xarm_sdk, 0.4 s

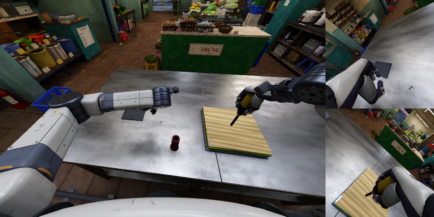R 430 -331 266, 0 0 -100, 100 0 0, 27, tips 15 24 124, 24 65 125, 6 66 125, -10 43 56, -22 42 51. L 528 71 135, 4 5 -100, -75 -66 -7, 3, tips 17 -34 106, 18 -60 108, 6 -44 74, -10 -41 66, -21 -39 60. Base. Head 0 48. Camera 129 -2 599, 67 0 -74, 0 -100 0
right.set_servo_cartesian([429.7, -331.2, 266.2, 180.0, -0.3, 90.0])
right.set_gripper_position(237)
right.move_thumb(15.5, 23.6, 123.9)
right.move_index(24.1, 64.6, 125.3)
right.move_middle(5.7, 66.2, 125.3)
right.move_ring(-10.1, 43.5, 55.8)
right.move_little(-21.6, 41.6, 51.0)
left.set_servo_cartesian([527.8, 70.6, 134.8, -176.3, 0.5, -48.8])
left.set_gripper_position(22)
left.move_thumb(17.0, -34.3, 106.2)
left.move_index(18.1, -60.1, 107.5)
left.move_middle(6.4, -43.6, 74.2)
left.move_ring(-9.5, -40.8, 66.0)
left.move_little(-21.3, -39.0, 59.7)
base.move(0.0, 0.0, 0.0)
head.move(0.0, 47.9)

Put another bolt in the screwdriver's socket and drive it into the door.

right.set_servo_cartesian([429.7, -330.0, 267.7, 179.8, -0.3, 90.0])
right.set_gripper_position(104)
right.move_thumb(17.6, 53.4, 113.9)
right.move_index(21.4, 53.2, 122.0)
right.move_middle(6.1, 54.5, 120.5)
right.move_ring(-10.2, 43.6, 55.6)
right.move_little(-20.9, 40.8, 51.8)
left.set_servo_cartesian([527.8, 71.6, 134.6, -176.3, 0.6, -48.8])
left.set_gripper_position(21)
left.move_thumb(17.4, -33.6, 107.0)
left.move_index(18.0, -59.9, 107.4)
left.move_middle(6.4, -43.7, 74.4)
left.move_ring(-9.5, -40.8, 66.2)
left.move_little(-21.2, -39.0, 59.7)
base.move(0.0, -4.8, 1.2)
